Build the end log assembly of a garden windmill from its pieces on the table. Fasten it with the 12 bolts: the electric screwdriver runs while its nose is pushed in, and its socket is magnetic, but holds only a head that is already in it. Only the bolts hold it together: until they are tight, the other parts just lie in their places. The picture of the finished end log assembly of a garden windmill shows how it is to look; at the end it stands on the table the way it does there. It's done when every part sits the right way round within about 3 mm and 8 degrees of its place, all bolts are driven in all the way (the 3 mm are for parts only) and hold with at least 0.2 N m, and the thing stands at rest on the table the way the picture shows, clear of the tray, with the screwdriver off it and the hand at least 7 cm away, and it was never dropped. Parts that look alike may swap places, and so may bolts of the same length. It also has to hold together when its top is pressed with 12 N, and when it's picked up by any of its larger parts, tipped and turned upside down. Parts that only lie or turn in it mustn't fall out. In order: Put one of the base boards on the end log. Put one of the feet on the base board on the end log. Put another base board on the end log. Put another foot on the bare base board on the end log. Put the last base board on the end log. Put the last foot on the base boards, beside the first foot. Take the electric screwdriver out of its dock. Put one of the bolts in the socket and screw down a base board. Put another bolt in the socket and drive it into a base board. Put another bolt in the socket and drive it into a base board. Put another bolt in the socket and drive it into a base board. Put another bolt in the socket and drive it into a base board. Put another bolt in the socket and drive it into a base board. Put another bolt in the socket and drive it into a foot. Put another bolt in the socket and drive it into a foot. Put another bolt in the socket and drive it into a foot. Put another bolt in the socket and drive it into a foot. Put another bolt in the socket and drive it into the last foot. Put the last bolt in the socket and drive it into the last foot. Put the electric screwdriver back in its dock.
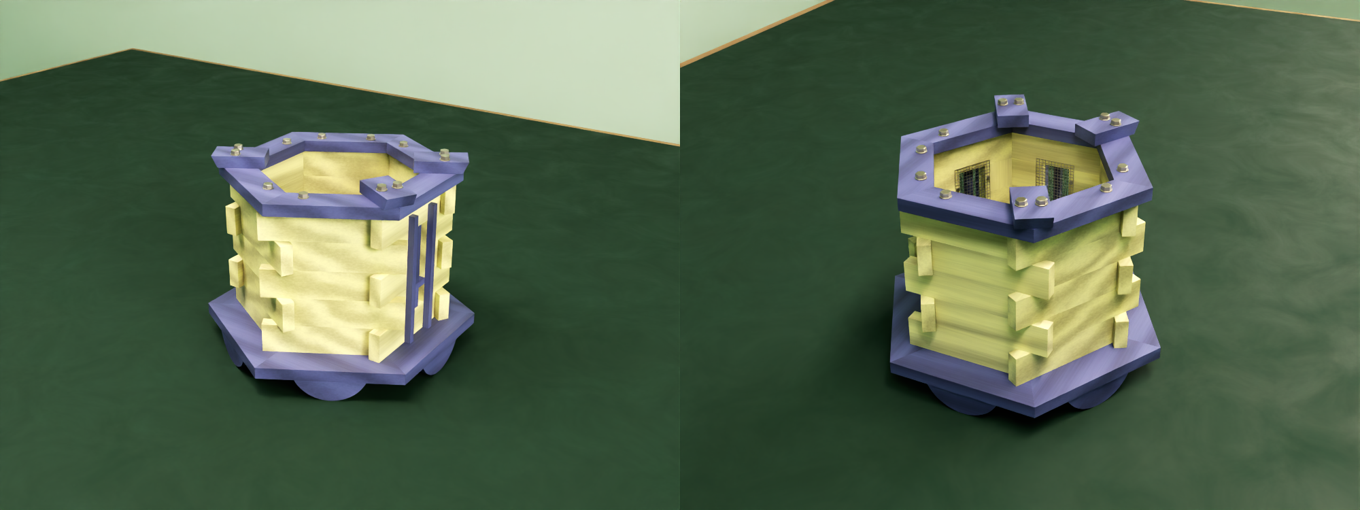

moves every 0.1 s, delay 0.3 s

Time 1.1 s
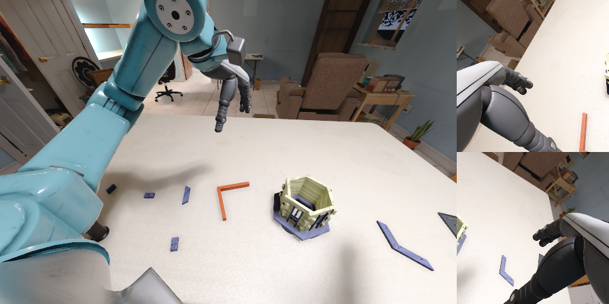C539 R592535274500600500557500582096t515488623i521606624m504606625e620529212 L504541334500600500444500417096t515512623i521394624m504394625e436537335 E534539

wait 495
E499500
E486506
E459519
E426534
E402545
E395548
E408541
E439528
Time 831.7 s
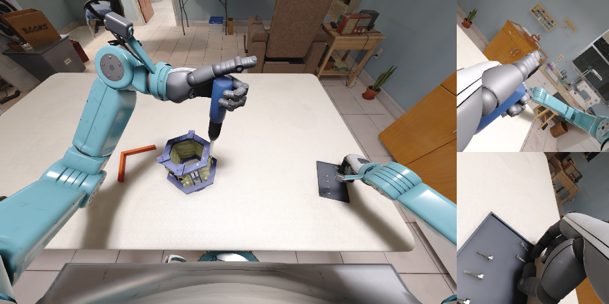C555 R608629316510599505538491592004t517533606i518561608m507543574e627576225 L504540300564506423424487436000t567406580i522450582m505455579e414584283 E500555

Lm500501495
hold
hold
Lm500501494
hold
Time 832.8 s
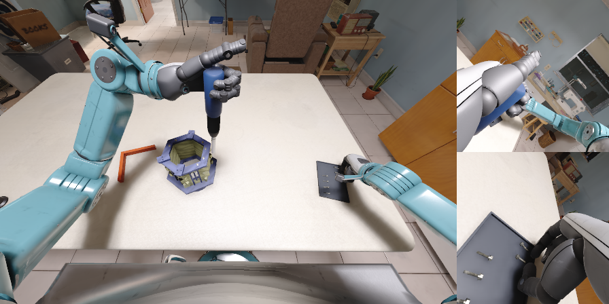C555 R607629316510599505538491592004t517533606i518561608m507543574e627576225 L502537300563501423423493437000t567406580i522451582m505456579e415584282 E500555

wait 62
R499500500500499500500
R497500500500497500500
R495500500500496500500
R494500501500496500500
R496500501500496500500
R498500500
R499502500
R499504500
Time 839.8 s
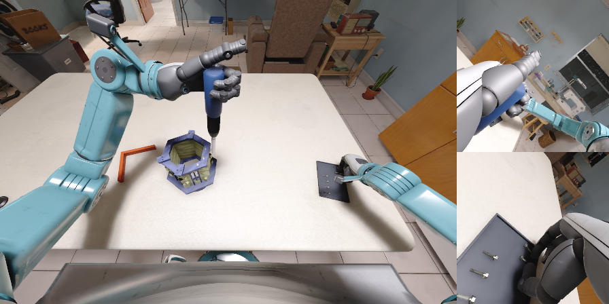C555 R605629316510599506532491594004t517533606i518561608m507543574e627575225 L502537300563501423423493437000t567406580i522451582m505456579e415584282 E500555

R500505500
R500505500
R500504500
hold
hold
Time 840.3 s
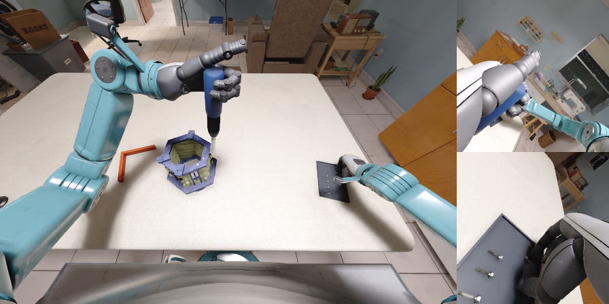C555 R605631316510599506531491595004t517533606i518561608m507543574e627576225 L502537300563501423423493437000t567406580i522451582m505456579e415584282 E500555

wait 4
R500501500
hold
R500501500
R500501499
R499501499t500500501
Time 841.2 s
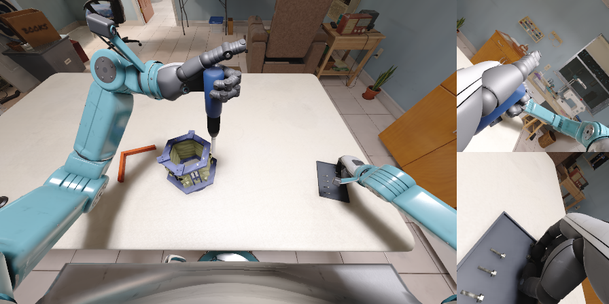C555 R605632316510599506531491595003t517533606i518561608m507543574e626576225 L502537300563501423423493437000t567406580i522451582m505456579e415584282 E500555

R499501498t500500501
Rt500501501i500499500
R500501498t501499501
Rt500501500i500497499m500500499
R500501499t501503499i501495498m500500497
Rt501504499i501495498
R500501499501500502500t501504499m500500497
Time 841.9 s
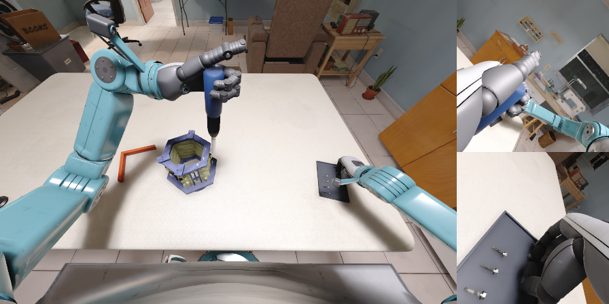C555 R605632315510599506531491595001t518535605i518560608m507543574e626576225 L502537300563501423423493437000t567406580i522451582m505456579e415584282 E500555

R500500500500500500500t500503499i500497499m500500497
Rt500502499m500500497
Rt500502500m500500497
Rt500503499i500497499m500500497
Rm500500497
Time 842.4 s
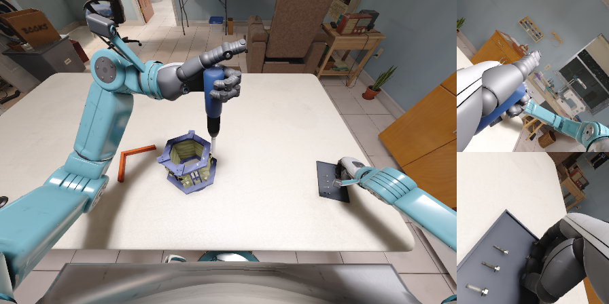C555 R605632315510599506531492595000t518540604i519555606m507543569e626576224 L502537300563501423423493437000t567406580i522451582m505456579e415584282 E500555

Rt500502500i500498500m500500497
R500500500501500501500t499498502i499502502m500501498
R500501499502500503500m500501502
R500502498502500506500m500500505
R500502497502500508500m500500506
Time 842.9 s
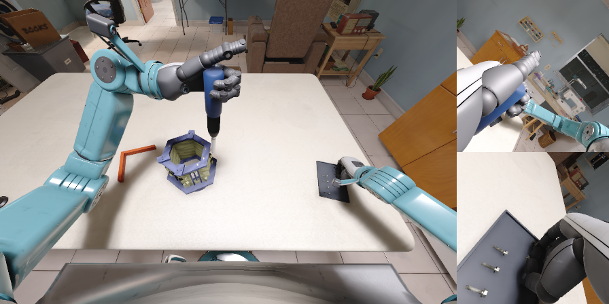C555 R605632315510599506531491595000t518540605i519554606m507543565e626576224 L502537300563501423423493437000t567406580i522451582m505456579e415584282 E500555

R500502496500500508500i500501500m499500505
R500503496499499509500t500498501
R500503497498499510500m500500502
R500502497497500510500m500500502
R500502498498500507500t500497501
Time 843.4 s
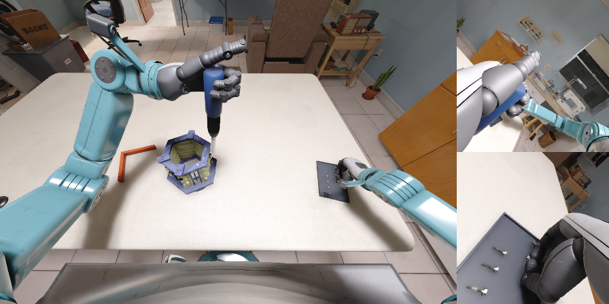C555 R604632314498600508532493594000t518540605i519557608m506544571e628573221 L502537300563501423423493437000t567406580i522451582m505456579e415584282 E500555

R500502499499500504500t500497501i500501501
Rt500496501i499502501m500500501
Rm500500501
R500501499t500496501i499503501m500500501
Rm500500501
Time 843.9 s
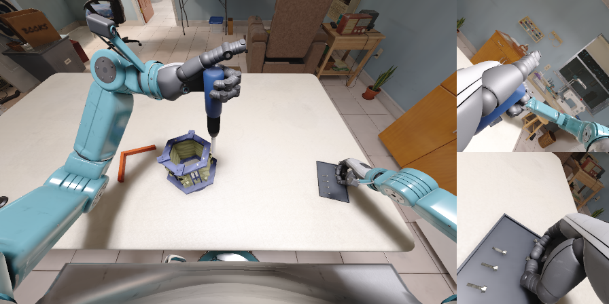C555 R603632314485599506532499595000t518538605i519557607m506544573e629570221 L502537300563501423423493437000t567406580i522451582m505456579e415584282 E500555

Rt500497501i499503501
hold
R500502499t500500501i500500501
Rt500503499i500497499m500500499
Rt501505498i501495498m500500497
Rt501505498i501495498
Rm500500497
